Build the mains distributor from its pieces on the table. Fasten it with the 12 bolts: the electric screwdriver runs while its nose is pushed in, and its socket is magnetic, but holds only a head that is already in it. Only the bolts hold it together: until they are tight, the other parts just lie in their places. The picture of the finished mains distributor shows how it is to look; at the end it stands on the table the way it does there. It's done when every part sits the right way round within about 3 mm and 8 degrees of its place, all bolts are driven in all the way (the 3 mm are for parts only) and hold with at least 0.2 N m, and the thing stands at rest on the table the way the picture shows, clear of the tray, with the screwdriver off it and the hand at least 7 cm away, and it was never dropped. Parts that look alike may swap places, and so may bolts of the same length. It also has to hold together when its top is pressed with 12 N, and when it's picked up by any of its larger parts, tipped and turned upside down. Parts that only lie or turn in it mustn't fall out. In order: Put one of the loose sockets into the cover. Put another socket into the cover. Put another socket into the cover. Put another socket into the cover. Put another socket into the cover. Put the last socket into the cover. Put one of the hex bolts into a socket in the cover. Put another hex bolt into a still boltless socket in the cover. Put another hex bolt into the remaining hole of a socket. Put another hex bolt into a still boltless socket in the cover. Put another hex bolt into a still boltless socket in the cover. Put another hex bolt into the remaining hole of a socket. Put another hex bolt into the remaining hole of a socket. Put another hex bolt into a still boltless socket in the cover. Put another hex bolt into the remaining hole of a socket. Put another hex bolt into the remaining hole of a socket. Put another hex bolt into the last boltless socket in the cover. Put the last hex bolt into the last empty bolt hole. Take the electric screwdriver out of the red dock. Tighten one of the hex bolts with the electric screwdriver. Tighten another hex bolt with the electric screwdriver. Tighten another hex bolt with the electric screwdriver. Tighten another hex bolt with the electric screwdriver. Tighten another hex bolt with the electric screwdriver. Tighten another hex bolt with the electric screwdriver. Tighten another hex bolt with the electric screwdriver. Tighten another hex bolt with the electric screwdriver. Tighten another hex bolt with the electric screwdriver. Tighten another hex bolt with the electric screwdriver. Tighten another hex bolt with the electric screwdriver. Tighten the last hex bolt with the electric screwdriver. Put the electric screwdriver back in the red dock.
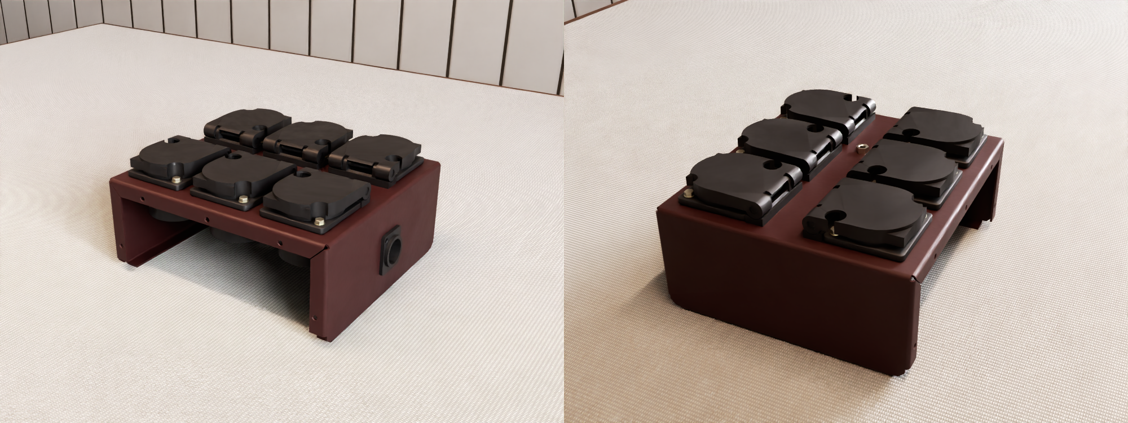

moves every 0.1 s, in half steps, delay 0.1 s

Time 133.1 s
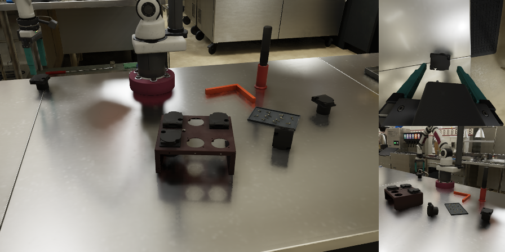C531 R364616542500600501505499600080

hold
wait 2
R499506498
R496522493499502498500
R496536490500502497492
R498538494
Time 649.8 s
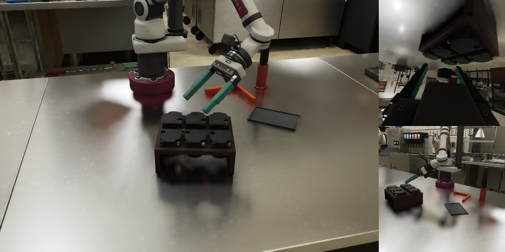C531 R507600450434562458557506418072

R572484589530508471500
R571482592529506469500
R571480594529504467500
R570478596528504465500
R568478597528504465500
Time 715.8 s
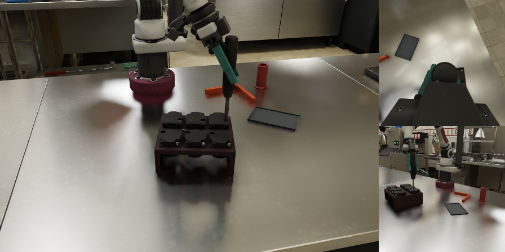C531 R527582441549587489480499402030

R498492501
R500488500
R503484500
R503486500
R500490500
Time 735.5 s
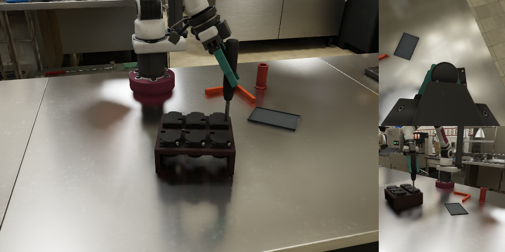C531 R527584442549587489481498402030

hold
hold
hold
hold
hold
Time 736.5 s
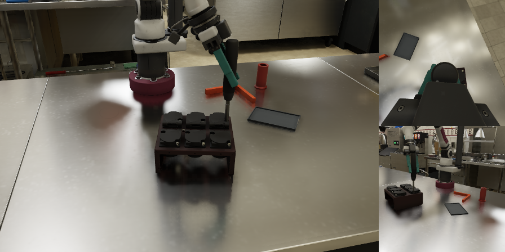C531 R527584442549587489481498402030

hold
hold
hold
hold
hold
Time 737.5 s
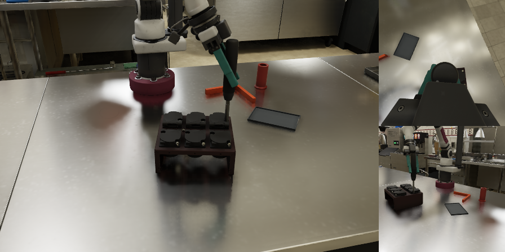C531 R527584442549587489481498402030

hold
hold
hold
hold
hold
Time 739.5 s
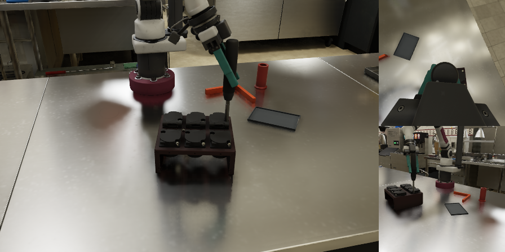C531 R527584442548587489481498402030

hold
hold
hold
hold
hold
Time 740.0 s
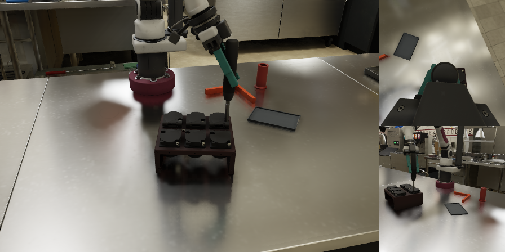C531 R527584442548587489481498402030

hold
hold
hold
hold
hold
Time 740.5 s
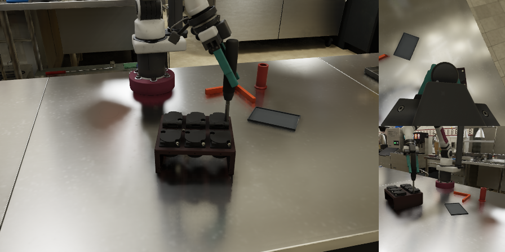C531 R527584442548587489481498402030

hold
hold
hold
hold
hold
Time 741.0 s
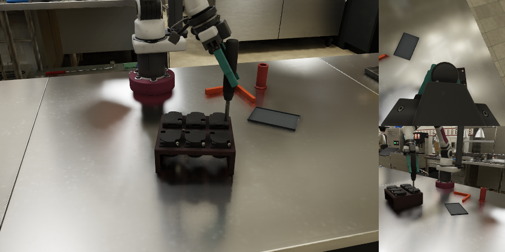C531 R527584442548587489481498402030

hold
hold
hold
hold
hold
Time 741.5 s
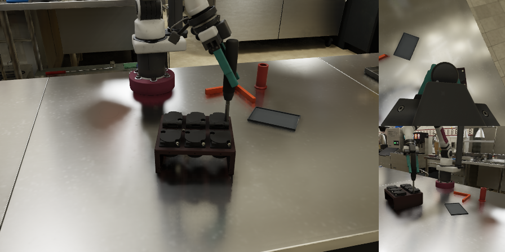C531 R527584442548587489481498402030

hold
hold
hold
hold
hold
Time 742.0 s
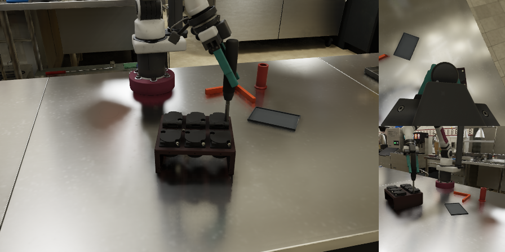C531 R527584442548587489481498402030

hold
hold
hold
hold
hold
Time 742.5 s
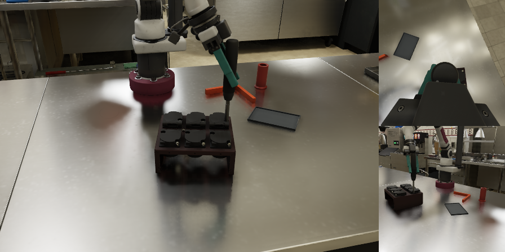C531 R527584442548587489481498402030

hold
hold
hold
hold
hold
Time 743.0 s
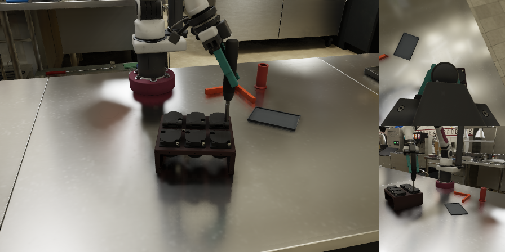C531 R527584442548587489481498402030

hold
hold
hold
hold
hold
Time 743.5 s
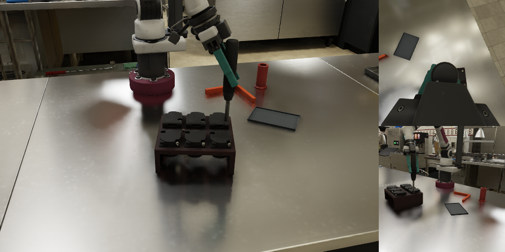C531 R527584442548587489481498402030

hold
hold
hold
hold
hold
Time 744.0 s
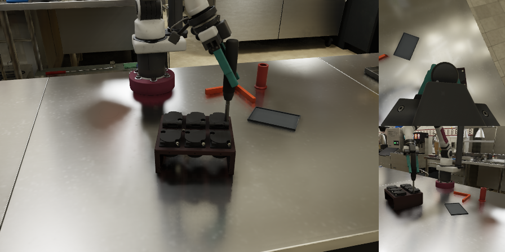C531 R527584442548587489481498402030

hold
hold
hold
hold
hold
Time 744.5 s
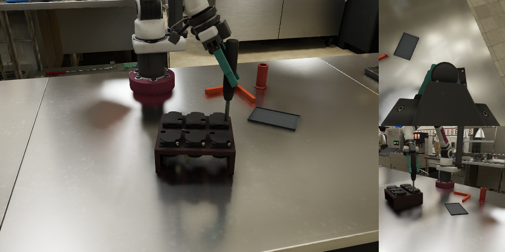C531 R527584442548587489481498402030

hold
hold
hold
hold
hold
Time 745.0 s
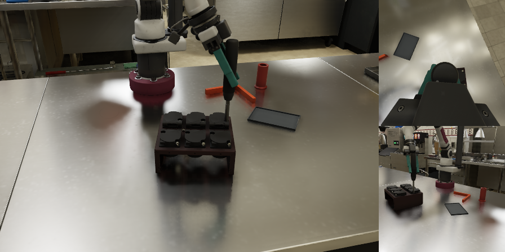C531 R527584442548587489481498402030

hold
hold
hold
hold
hold
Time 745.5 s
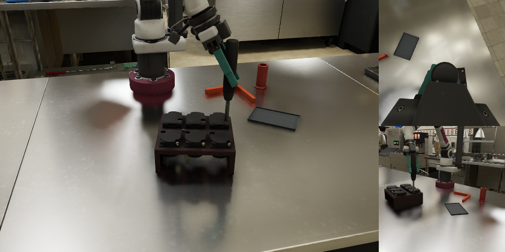C531 R527584442548587489481498402030

R500500500500502500500
R501494502
R501490502
R501486502
R500480500
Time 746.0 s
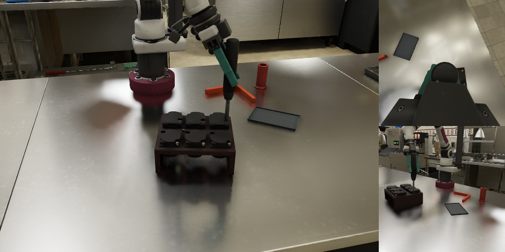C531 R527583442548587489480498402030

R499478498
R496480495
R492488488
R485494476
R476496460
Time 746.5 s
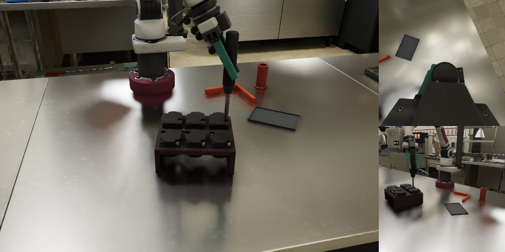C531 R526579439548587489480499402030

R471496451
R470496447
R472498453
R478502466
R484504479
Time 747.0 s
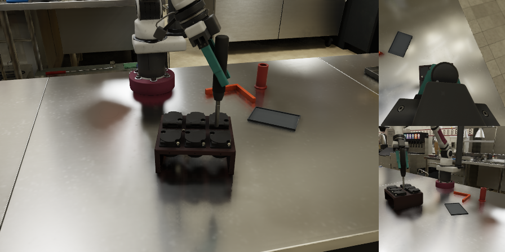C531 R518579427548587489481499402030

R492504491
hold
hold
R500498500
hold
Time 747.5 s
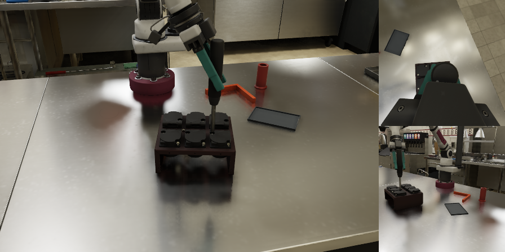C531 R517579426548587489480498402030

hold
hold
hold
hold
hold
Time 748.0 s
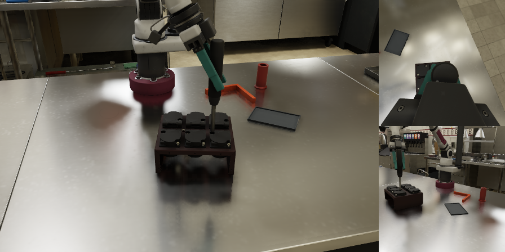C531 R517579426548587489480498402030

hold
hold
hold
hold
hold
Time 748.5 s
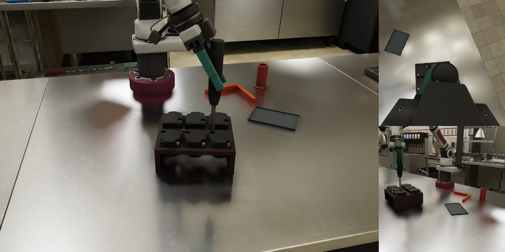C531 R517579426548587489480498402030

hold
hold
hold
hold
hold
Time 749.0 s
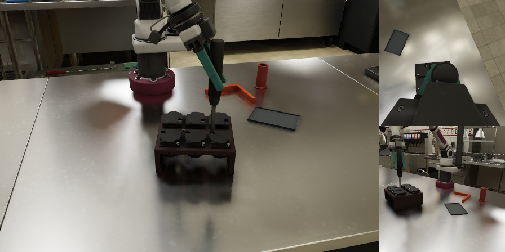C531 R517579426548587489480498402030

hold
hold
hold
hold
hold
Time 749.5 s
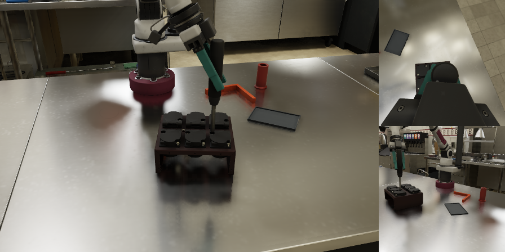C531 R517579426548587489480498402030

hold
hold
hold
hold
hold
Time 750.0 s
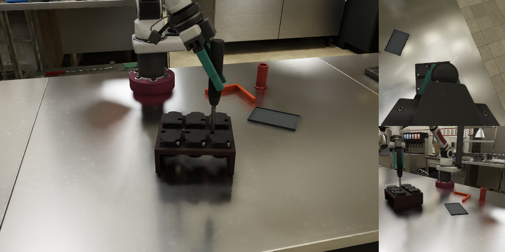C531 R517579426548587489480498402030

hold
hold
hold
hold
hold
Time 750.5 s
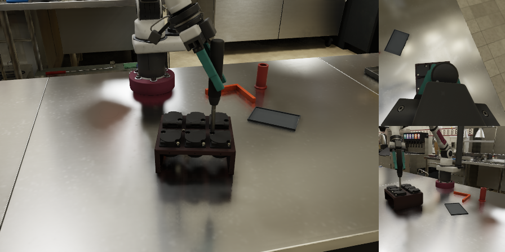C531 R517579426548587489480498402030

hold
hold
hold
R500500500
R500502500
